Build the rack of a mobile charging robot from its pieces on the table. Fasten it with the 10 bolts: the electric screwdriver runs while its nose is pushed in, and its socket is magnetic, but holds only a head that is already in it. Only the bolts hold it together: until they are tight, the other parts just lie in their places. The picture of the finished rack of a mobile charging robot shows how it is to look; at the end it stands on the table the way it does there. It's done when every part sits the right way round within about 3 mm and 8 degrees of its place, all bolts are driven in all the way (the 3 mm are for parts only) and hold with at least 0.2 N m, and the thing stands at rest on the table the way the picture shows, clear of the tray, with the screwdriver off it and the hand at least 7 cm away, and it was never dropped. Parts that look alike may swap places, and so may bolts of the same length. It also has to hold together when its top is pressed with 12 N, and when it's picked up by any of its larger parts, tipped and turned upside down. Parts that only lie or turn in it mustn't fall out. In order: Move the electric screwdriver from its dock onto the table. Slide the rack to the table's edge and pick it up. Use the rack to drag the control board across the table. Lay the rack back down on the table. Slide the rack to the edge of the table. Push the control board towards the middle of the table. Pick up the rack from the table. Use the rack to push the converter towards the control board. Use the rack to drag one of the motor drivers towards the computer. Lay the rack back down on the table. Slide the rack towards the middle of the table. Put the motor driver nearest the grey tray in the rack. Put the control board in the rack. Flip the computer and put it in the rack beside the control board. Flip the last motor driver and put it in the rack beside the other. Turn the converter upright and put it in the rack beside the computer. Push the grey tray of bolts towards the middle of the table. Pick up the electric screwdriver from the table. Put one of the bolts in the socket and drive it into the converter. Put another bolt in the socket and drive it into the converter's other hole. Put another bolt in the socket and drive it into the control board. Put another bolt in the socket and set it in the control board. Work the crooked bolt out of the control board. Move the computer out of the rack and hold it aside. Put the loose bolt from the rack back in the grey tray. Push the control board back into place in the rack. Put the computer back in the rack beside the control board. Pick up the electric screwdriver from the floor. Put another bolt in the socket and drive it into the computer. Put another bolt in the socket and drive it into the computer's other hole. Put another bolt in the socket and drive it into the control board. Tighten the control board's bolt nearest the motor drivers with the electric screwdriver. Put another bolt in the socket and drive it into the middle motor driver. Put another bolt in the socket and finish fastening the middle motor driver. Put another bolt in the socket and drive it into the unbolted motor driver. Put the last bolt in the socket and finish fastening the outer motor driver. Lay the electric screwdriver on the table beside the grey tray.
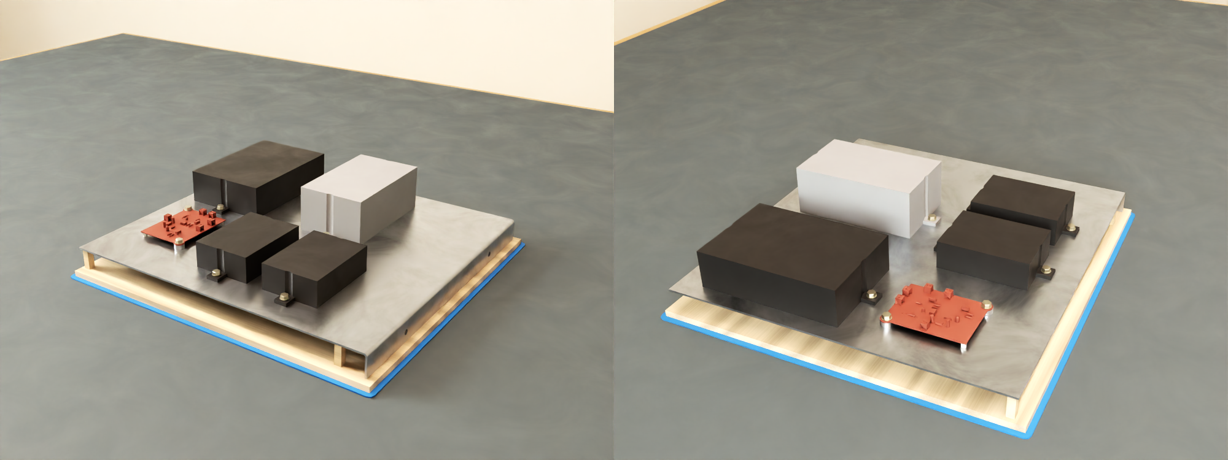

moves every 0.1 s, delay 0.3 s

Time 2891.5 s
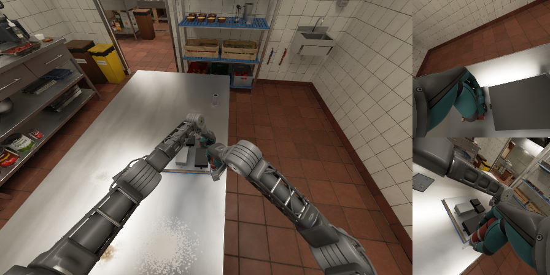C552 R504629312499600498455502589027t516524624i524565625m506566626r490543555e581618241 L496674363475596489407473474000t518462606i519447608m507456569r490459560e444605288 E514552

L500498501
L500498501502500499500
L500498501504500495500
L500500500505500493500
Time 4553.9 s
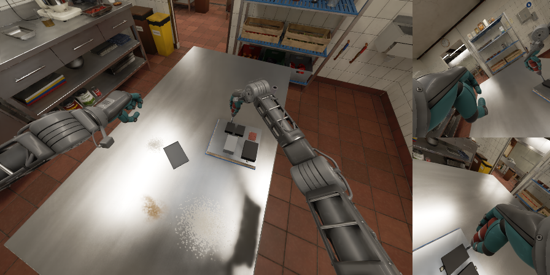C558 R538640384493600495480504598026t515523624i523563625m506566625r490543556e578597279 L440591337517586547471550419004t518467607i518439608m506457574r490460566e361570229 E500558

R501507499
hold
hold
R501506498
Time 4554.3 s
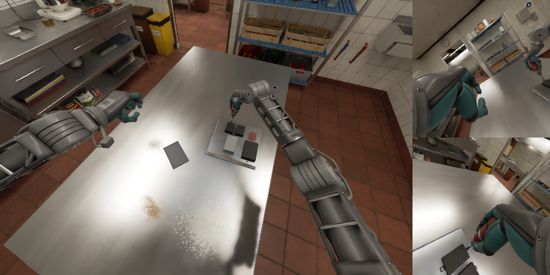C558 R538640384494600495480504598026t515523624i523563625m506566625r490543556e578597279 L440591337517586547471550419004t518467607i518439608m506457574r490460566e361570229 E500558

hold
hold
R501507499t501530490
hold
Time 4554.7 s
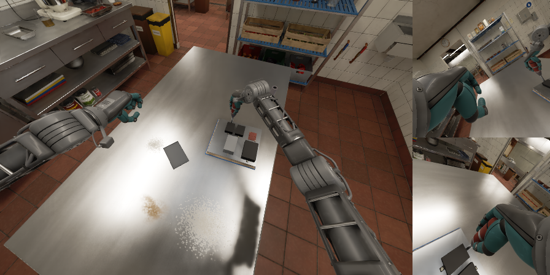C558 R538640384493600495480504598026t515523624i523562625m506566625r490543556e578597279 L440591337517586547471550419004t518467607i518439608m506457574r490460566e361570229 E500558

hold
hold
hold
hold
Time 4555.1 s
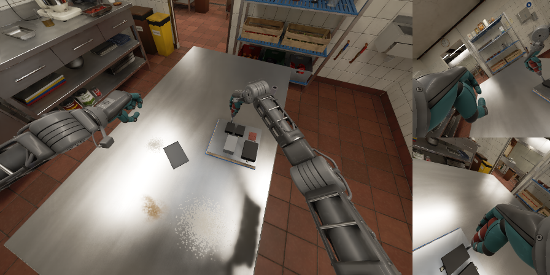C558 R538641384494600495480504598026t515523624i523562625m506566625r490543556e578597279 L440591337517586547471550419004t518467607i518439608m506457574r490460566e361570229 E500558

R501507498t500530489
hold
hold
hold
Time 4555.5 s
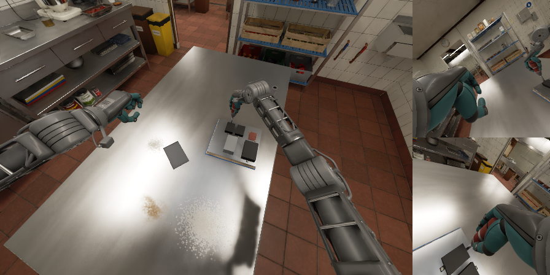C558 R538641384493600495480504598026t515523624i523562625m506566625r490543556e578597279 L440591337517586547471550419004t518467607i518439608m506457574r490460566e361570229 E500558

hold
R501507499
hold
hold
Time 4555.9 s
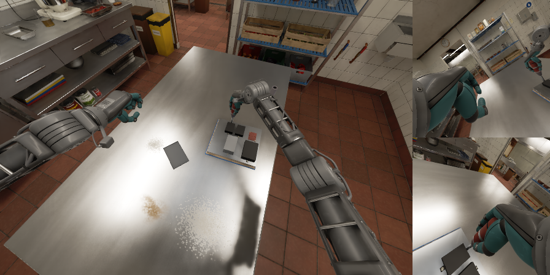C558 R538641384493600495480504598026t515523624i523562625m506566625r490543556e578597278 L440591337517586547471550419004t518467607i518439608m506457574r490460566e361570229 E500558

hold
hold
hold
Rt505531490i499494498
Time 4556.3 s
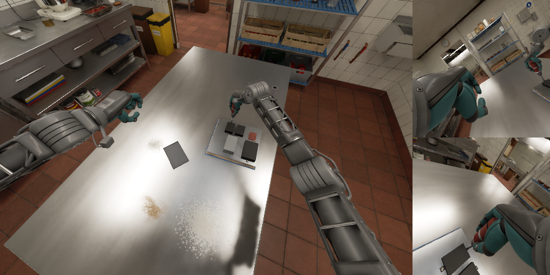C558 R538641384493600495480504598026t515523624i523562625m506566625r490543556e578597278 L440591337517586547471550419004t518467607i518439608m506457574r490460566e361570229 E500558

Rt507532490i499495498e477527494
Le500499500
hold
Rt505531490
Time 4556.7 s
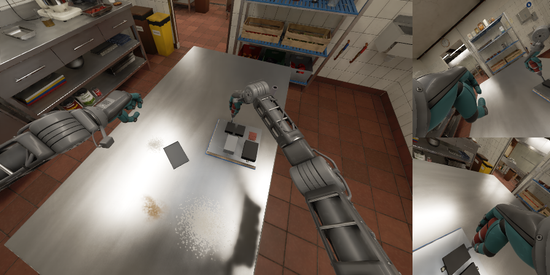C558 R538641384493600495479504598026t512523623i523561625m506566625r490543556e578597279 L440591337517586547471550419004t518467607i518439608m506457574r490460566e361570229 E500558

Rt509532490
R503507499
Ri499493498
Rt503531489
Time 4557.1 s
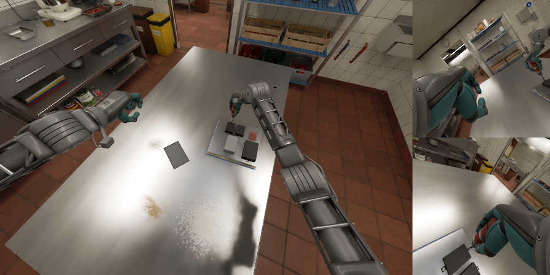C558 R538641384493600495479504598026t512523624i524561624m506566625r489543556e572603277 L440592337517586547471550419004t518467607i518439608m506457574r490460566e361570229 E500558

hold
hold
hold
hold
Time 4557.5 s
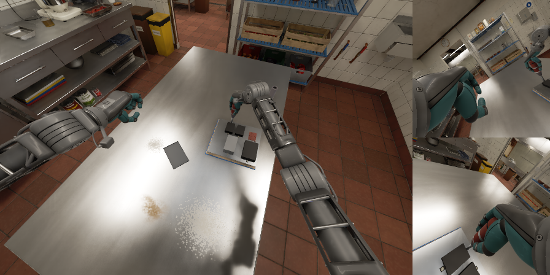C558 R538641385493600495479504598026t515523624i524562625m506566625r490543556e572603277 L440591337517586547471550419004t518467607i518439608m506457574r490460566e361570229 E500558

hold
hold
hold
R501508498
hold
R501507498
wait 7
Re491509497
Ri498492497
R500509498t502527492i498493498m500485494
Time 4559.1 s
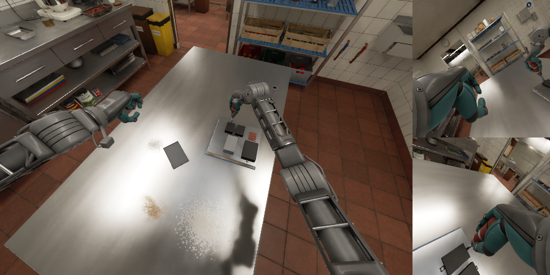C558 R538641384493600495480504598026t515523624i524562625m506566625r490543556e572603277 L440591337517586547471550419004t518467607i518439608m506457574r490460566e361570229 E500558

R501506498500501498500t501511498i499497500m500493498
R501502498500501496500t500499500i501501500m500501500
R501499497500500495500t500497500i501503500m499503500
R502498497500500495500t500496500i500504500m500504500
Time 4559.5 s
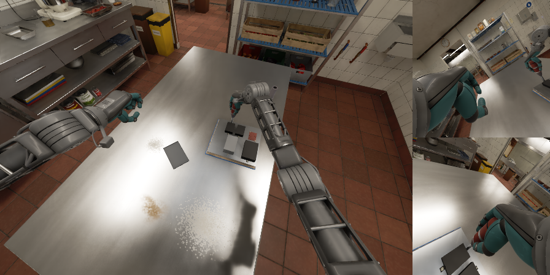C558 R538641384494600495480504598026t515523624i523562625m506566625r490543556e570604277 L440591337517586547471550419004t518467607i518439608m506457574r490460566e361570229 E500558

R503498498500500496500
hold
R500502500 L500500500
R500505500t500501500
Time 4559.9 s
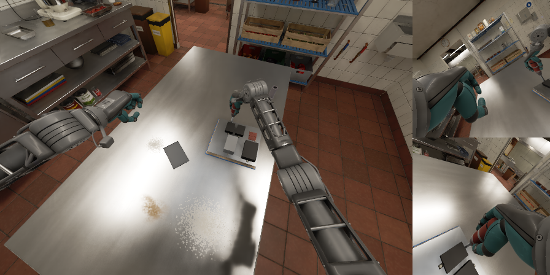C558 R539640384499600495481505598034t516519624i524567625m506570626r490543556e570604277 L440591337517586547471550419004t518467607i518439608m506457574r490460566e361570229 E500558

R500506500i500499499
Rt500502500
hold
Rt499500500i500502500m500496499r500498507
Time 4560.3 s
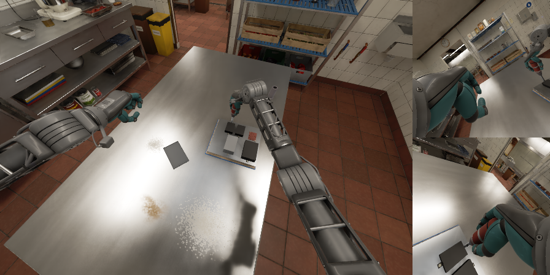C558 R539640384500600496480504598035t516519624i524567625m506571626r490543556e570604277 L440591337517586547471550419004t518467607i518439608m506457574r490460566e361570229 E500558

Rm500494500r500497510
Ri500502501
R500502499t500503500m500499500
R500502498499500500500t501516497i499494499m500495497r500501500
Rt502527493i498488497m500489495r500500497
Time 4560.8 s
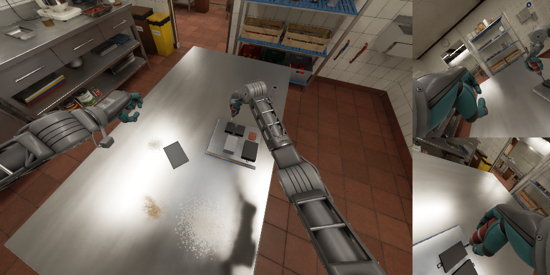C558 R539641384501600496480504598034t515520624i524568625m506568625r490540562e570604277 L440591337517586547471550419004t518467607i518439608m506457574r490460566e361570229 E500558

R500502499t503530491i498487496m499486494
Rm499485494r500500497
Rt503529490i498487496m499483493r500500497
hold
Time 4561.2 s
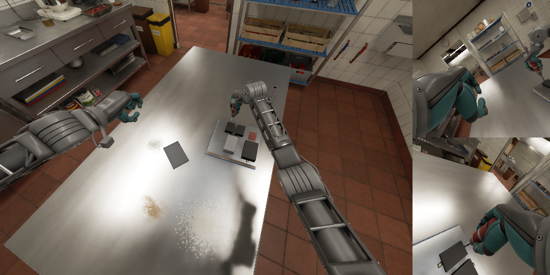C558 R539641384501600495480505598029t515523624i524566625m506567625r490540564e570604277 L440591337517586547471550419004t518467607i518439608m506457574r490460566e361570229 E500558

Rt502529490r500501497
Rr500501497
hold
Rr500501498
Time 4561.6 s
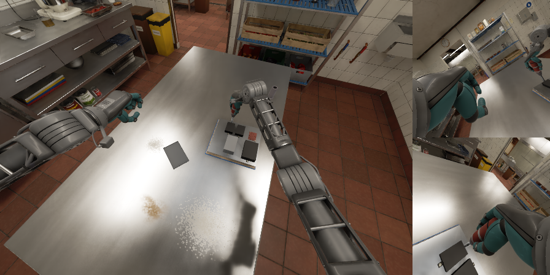C558 R539641384501600495480505598027t516524624i524566625m506567625r490540561e569604277 L440591337517586547471550419004t518467607i518439608m506457574r490460566e361570229 E500558

R500501500r500501498
R499497500
R499494500r500501499
R499491500
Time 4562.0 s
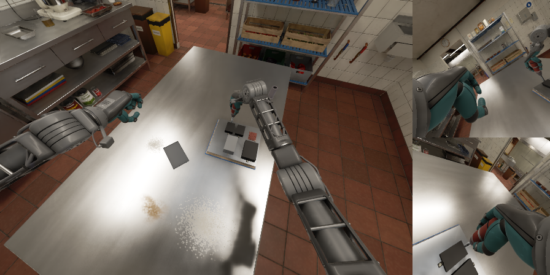C558 R539641384500600495480505598027t516524624i524566625m505567625r490542557e569604277 L440591337517586547471550419004t518467607i518439608m506457574r490460566e361570229 E500558

R500487500
R500485501
R500487501t501529490
R499483500
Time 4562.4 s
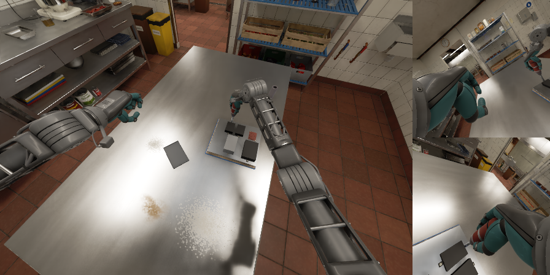C558 R539639384501600495480505598027t516524624i523566625m505567625r490543556e569604277 L440591337517586547471550419004t518467607i518439608m506457574r490460566e361570230 E500558

R499479500
R500476501
R501480501
R500488501
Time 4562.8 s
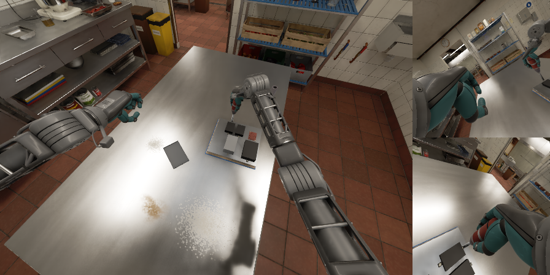C558 R538633383501600495480505598027t515524624i523566625m505567625r490543556e570602278 L440591337517586547471550419004t518467607i518439608m506457574r490460566e361570230 E500558

R500496500
hold
hold
hold
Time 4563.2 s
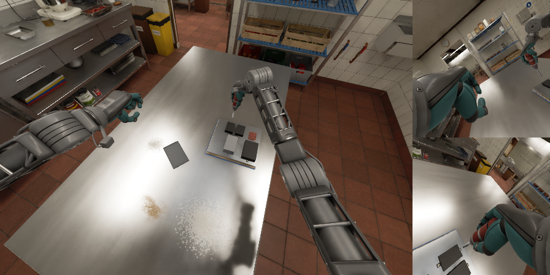C558 R538626384501600495481505598027t515524624i523566625m505567625r490543556e570599279 L440591337517586547471550419004t518467607i518439608m506457574r490460566e361570230 E500558

hold
hold
hold
Rt501529490
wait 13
Rt500529490
hold
hold
Rt501529490
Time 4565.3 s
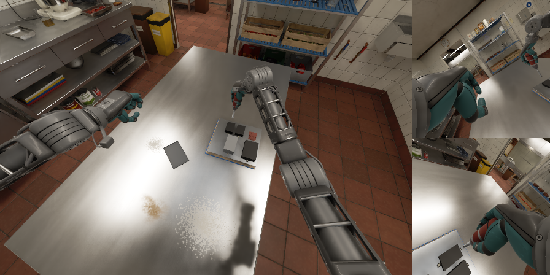C558 R538626384501600495480505598027t515524624i523566625m505567625r490543556e570599279 L440591337517586547471550419004t518467607i518439608m506457574r490460566e361570230 E500558

hold
hold
hold
hold
hold
hold
hold
hold
hold
hold
hold
Rt502529490
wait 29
Rm500482492
hold
hold
hold
Rt502529490
hold
hold
hold
Ri499488497
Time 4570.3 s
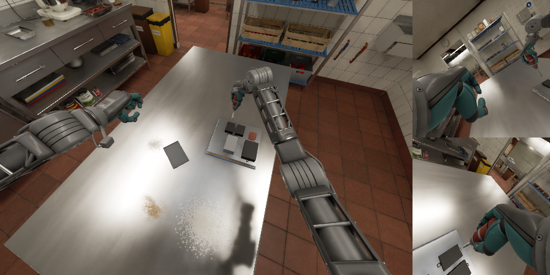C558 R538626384501600495480505598027t515524624i523566625m506567625r490543556e570599279 L440591337517586547471550419004t518467607i518439608m506457574r490460566e361570230 E500558

hold
hold
hold
hold
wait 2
